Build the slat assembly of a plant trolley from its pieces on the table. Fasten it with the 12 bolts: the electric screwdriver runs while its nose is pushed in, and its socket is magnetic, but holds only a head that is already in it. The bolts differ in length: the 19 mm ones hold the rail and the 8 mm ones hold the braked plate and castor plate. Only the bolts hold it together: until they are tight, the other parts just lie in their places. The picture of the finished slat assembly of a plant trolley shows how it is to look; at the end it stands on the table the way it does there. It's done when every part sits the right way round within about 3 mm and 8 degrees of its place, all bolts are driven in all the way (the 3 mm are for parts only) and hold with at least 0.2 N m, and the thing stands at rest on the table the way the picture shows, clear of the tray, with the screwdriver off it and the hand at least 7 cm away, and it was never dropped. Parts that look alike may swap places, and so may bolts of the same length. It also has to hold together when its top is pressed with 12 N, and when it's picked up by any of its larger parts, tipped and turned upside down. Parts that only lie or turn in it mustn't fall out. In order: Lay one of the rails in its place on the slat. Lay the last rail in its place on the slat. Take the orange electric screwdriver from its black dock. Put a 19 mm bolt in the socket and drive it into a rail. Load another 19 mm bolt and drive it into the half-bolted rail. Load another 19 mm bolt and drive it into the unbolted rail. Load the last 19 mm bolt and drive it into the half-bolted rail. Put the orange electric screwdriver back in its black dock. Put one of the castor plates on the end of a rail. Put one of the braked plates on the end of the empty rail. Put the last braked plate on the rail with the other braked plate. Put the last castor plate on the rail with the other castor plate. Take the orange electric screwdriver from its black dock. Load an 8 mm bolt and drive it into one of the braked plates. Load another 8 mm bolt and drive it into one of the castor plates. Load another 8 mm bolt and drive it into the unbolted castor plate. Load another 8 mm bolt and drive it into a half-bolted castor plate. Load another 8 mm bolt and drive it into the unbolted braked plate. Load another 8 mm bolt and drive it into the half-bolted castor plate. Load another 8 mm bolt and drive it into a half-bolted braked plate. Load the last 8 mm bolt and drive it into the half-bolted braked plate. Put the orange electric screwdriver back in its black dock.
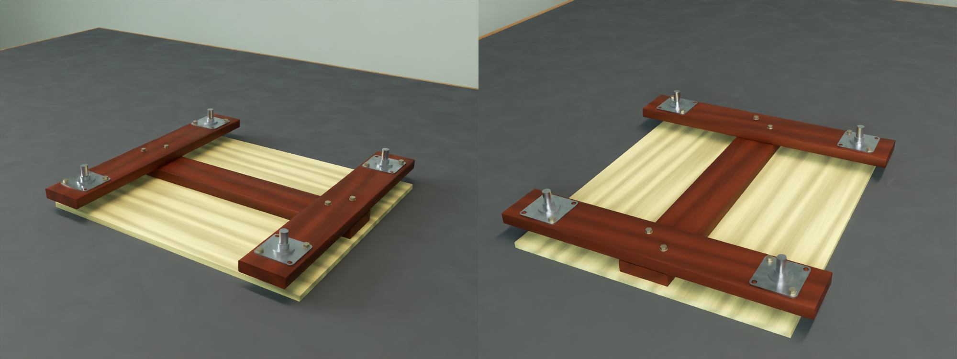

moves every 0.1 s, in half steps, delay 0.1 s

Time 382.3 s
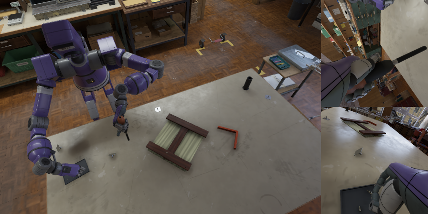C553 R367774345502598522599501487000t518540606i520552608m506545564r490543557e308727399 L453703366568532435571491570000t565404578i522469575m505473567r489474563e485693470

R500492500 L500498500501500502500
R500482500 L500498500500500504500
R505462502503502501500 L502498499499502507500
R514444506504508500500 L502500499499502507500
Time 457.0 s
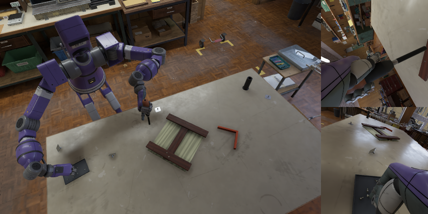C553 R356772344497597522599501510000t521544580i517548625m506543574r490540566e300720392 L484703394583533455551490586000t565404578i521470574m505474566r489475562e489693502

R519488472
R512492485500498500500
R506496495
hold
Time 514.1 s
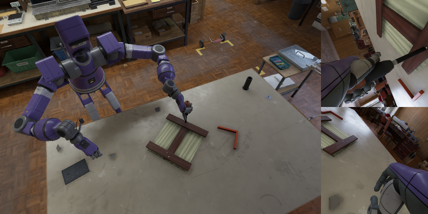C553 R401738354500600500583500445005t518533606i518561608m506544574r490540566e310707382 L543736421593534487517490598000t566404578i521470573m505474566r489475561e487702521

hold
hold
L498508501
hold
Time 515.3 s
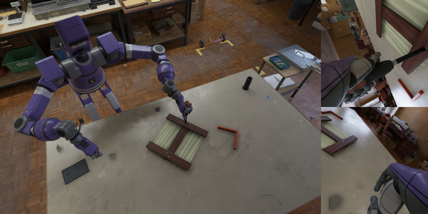C553 R401738354500600500583500445005t518533606i518561608m506544574r490540566e310707382 L543736421593534487517490598000t565404578i521470573m505474566r489475561e487702521

L500508500
hold
hold
hold
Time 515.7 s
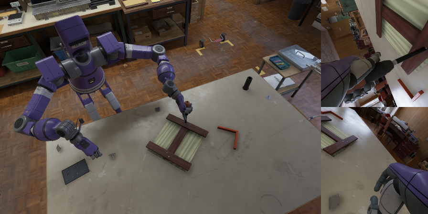C553 R401738354500600500583500445005t518533606i518561608m506544574r490540566e310707382 L543736421593534487517490598000t565404578i521470573m505474566r489475561e487702521

hold
hold
hold
L500508500
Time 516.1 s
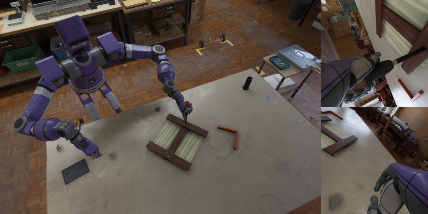C553 R401738354500600500583500445005t518533606i518561608m506544574r490540566e310707382 L543737421593534487517490598000t565404578i521470573m505474566r489475561e487702521

hold
L500510500
hold
hold
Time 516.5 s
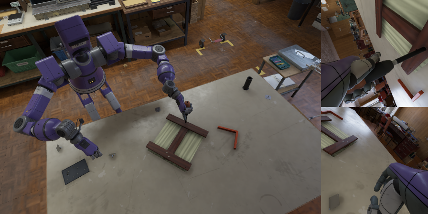C553 R401738354500600500583500445005t518533606i518561608m506544574r490540566e310707382 L543737421593534487517490598000t565404578i521470573m505474566r489475561e487702521

hold
hold
L500510500
hold
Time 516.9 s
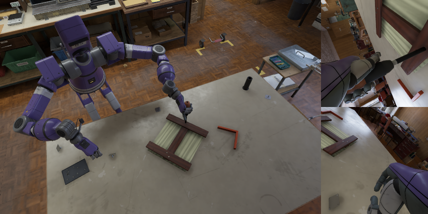C553 R401738354500600500583500445005t518533606i518561608m506544574r490540566e310707382 L543737421593534487517490598000t565404578i521470573m505474566r489475561e487702521

hold
hold
hold
hold
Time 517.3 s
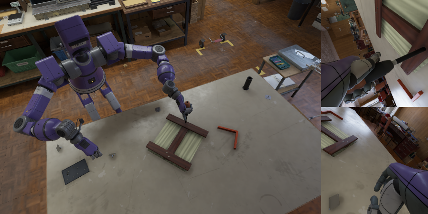C553 R401738354500600500583500445005t518533606i518561608m506544574r490540566e310707382 L543737421593534487517490598000t566404578i521470573m505474566r489475561e487703521

hold
hold
hold
hold
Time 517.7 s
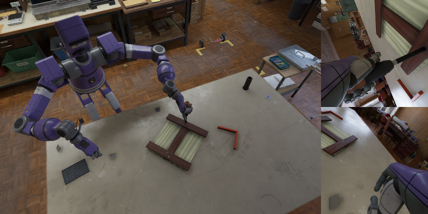C553 R401738354500600500583500445005t518533606i518561608m506544574r490540566e310707382 L543737421593534487517490598000t566404578i521470573m505474566r489475561e487703521

hold
hold
hold
hold
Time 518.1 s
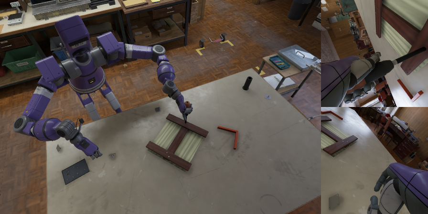C553 R401738354500600500583500445005t518533606i518561608m506544574r490540566e310707382 L543737421593534487517490598000t566404578i521470573m505474566r489475561e487703521

hold
hold
L500508500
hold
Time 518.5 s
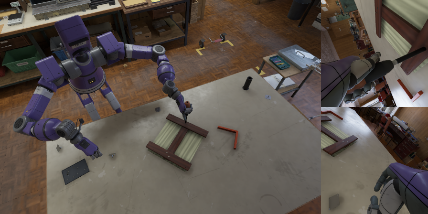C553 R401738354500600500583500445005t518533606i518561608m506544574r490540566e310707382 L543737421593534487517490598000t566404578i521470573m505474566r489475561e487703521

hold
hold
hold
hold
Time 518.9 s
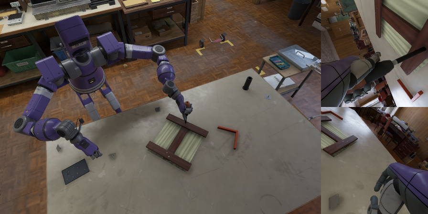C553 R401738354500600500583500445005t518533606i518561608m506544574r490540566e310707382 L543737421593534487517490598000t566404578i521470573m505474566r489475561e487703521

hold
hold
hold
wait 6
L499502503
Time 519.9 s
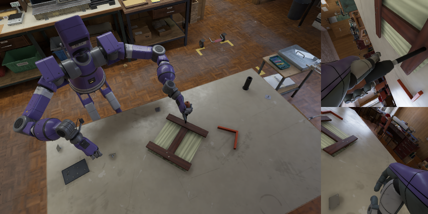C553 R401738354500600500583500445005t518533606i518561608m506544574r490540566e310707382 L543737421593534487517490598000t566404578i521470573m505474566r489475561e487703521

hold
L500500500
L500502500
hold
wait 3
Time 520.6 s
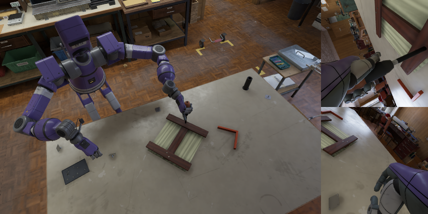C553 R402738354500600500583500445005t518533606i518561608m506544574r490540566e310707382 L543737421593534487517490598000t565404578i521470573m505474566r489475561e487702521

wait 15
L500504500
L500508500
L500510500
L500512500
hold
hold
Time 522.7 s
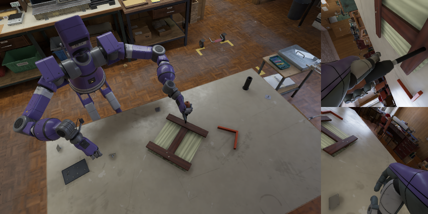C553 R401738354500600500583500445005t518533606i518561608m506544574r490540566e310707382 L543737421593534487517490598000t565404578i521470573m505474566r489475561e487703521

hold
Lr500497495
Li500500496r500497495
hold
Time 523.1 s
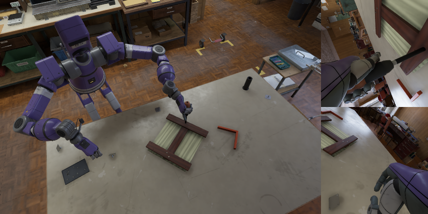C553 R401738354500600500583500445005t518533606i518561608m506544574r490540566e310707382 L543738421593534488516490598000t565404578i521470573m505474565r489475560e487703521

L500508500500500500500
hold
hold
hold
L497510499
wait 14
L500508500
L500506500
L500504500
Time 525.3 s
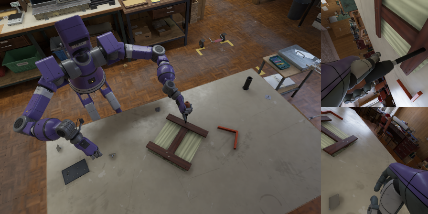C553 R401738354500600500583500445005t518533606i518561608m506544574r490540566e310707382 L543738421593534487517490598000t565404578i521470573m505474565r489475560e487703521

L498502501
L498502501
hold
hold
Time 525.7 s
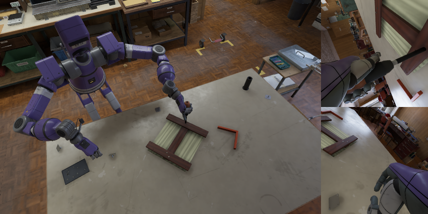C553 R401738354500600500583500445005t518533606i518561608m506544574r490540566e310707382 L543737421593534487517490598000t565404578i521470573m505474565r489475560e487703521

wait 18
L499502498
L499500498
L499498498
hold
hold
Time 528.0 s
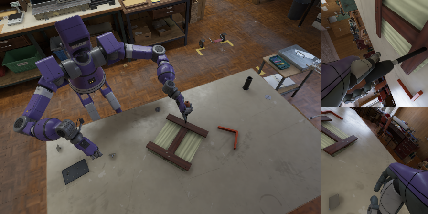C553 R402738354500600500583500445005t518533606i518561608m506544574r490540566e310707382 L543737421593534488517490598000t565404578i521470573m505474565r489475560e487703521

L497496499
L498496501
hold
L500494500
hold
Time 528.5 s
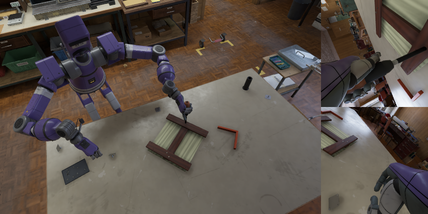C553 R402738354500600500583500445005t518533606i518561608m506544574r490540566e310707382 L543737421593534488517490598000t566404578i521470573m505474565r489475560e487703521

hold
L500494500
L500496500
R500500500
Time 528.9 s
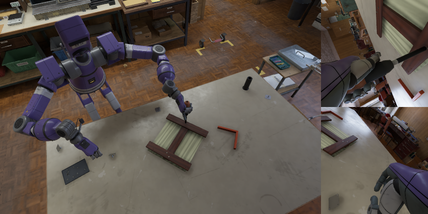C553 R402738354500600500583500445005t518533606i518561608m506544574r490540566e310707382 L543736421593534487517490598000t566404578i521470573m505474565r489475560e487702521

hold
L498498501
L498496501
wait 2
L500498500
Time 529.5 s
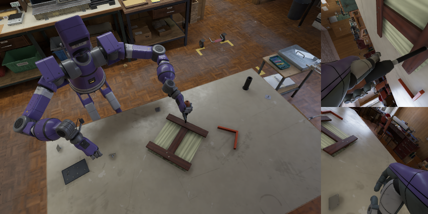C553 R402738354500600500583500445005t518533606i518561608m506544574r490540566e310707382 L543735421593534488517490598000t566404578i521470573m505474565r489475560e487702521

hold
hold
L498498501
L498496501
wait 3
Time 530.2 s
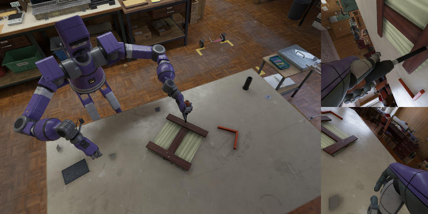C553 R402738354500600500583500445005t518533606i518561608m506544574r490540566e310707382 L543735421593534488517490598000t566404578i521470573m505474565r489475560e487702522

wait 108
L500494500
L500486500
L500470500
L500450500
L491432496
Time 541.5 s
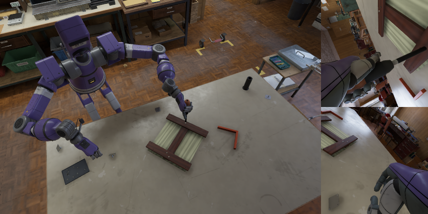C553 R402738354500600500583500445005t518533606i518561608m506544574r490540566e310707382 L543732421593534488517490598000t566404578i521470573m505474565r489475560e487701522

L471422488501504502500
L450424481501510502500
L429442472500514500500
L413460464500516500500e503486489
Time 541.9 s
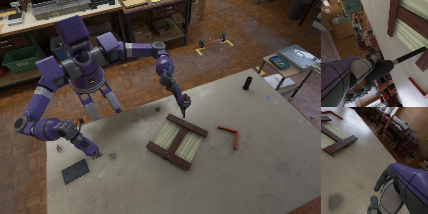C553 R402738354500600500583500445005t518533606i518561608m506544574r490540566e310707382 L539719419593534486519490598000t566404578i521470573m505474565r489475560e488695522

L406474459501516502500
L401476457501518502500
L402478456499518503500
L405476457498516501500
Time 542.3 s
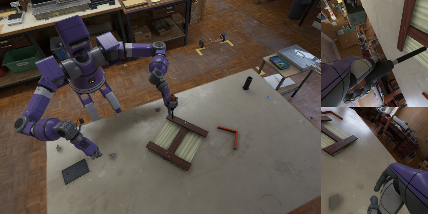C553 R402738354500600500583500445005t518533606i518561608m506544574r490540566e310707382 L518710410590534473532489594000t566404578i521470573m505474565r489475560e489694518

L408480458500516500500e503494458
L411482459501516502500
L422484464501514502500
L435486471501512502500
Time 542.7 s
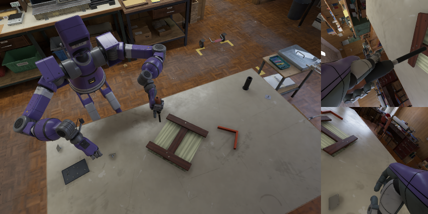C553 R402738354500600500583500445005t518533606i518561608m506544574r490540566e310707382 L498706400586534462543490590000t566404578i521470573m505474565r489475560e489693510

L452486478500510500500
L464490483500508500500
L474494489
L486496494501504502500
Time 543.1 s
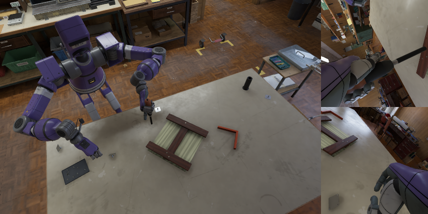C553 R402738354500600500583500445005t518533606i518561608m506544574r490540566e310707382 L487703395583533456550490586000t566404578i521470573m505474565r489475560e489694503

hold
hold
hold
hold
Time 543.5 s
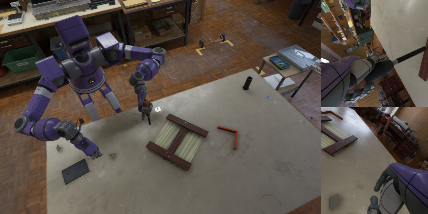C553 R402738354500600500583500445005t518533606i518561608m506544574r490540566e310707382 L485703394582534454551490585000t566404578i521470573m505474565r489475560e489693502

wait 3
B500499500
B498494500
B496486500
B494478500
R495500498500500500500 B493473500
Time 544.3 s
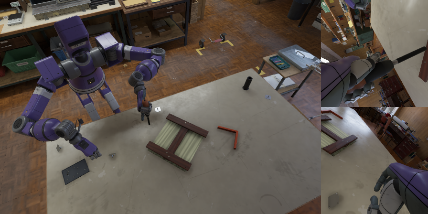C553 R400738353499600500583501445005t518533606i518561608m506544574r490540566e307707381 L483703393582534454551490585000t566404578i521470573m505474565r489475560e486693501

B492470500
B491468500
B491469500
B492473500
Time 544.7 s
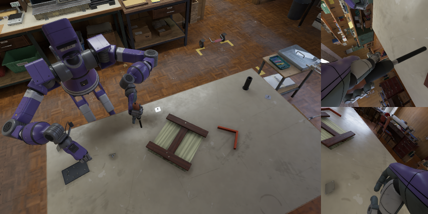C553 R389738349499600500583501445005t518533606i518561608m506544574r490540566e296707377 L472703389582534454551490585000t566404578i521470573m505474565r489475560e474693496

B494479500
B497487501
hold
hold
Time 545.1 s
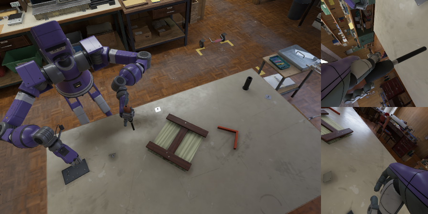C553 R378738345500600500583500445005t518533606i518561608m506544574r490540566e286707373 L461703385583534455551490585000t566404578i521470573m505474565r489475560e465693493

hold
hold
hold
hold
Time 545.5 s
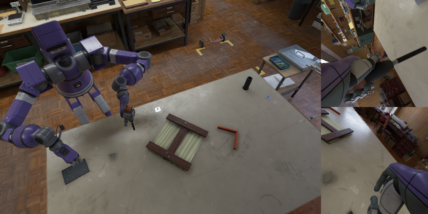C553 R378738345499600500583501445005t518533606i518561608m506544574r490540566e287707373 L462703385582534455551490585000t566404578i521470573m505474565r489475560e465693493

hold
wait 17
R497502499
R494508497502496499500
R489516492502492499500
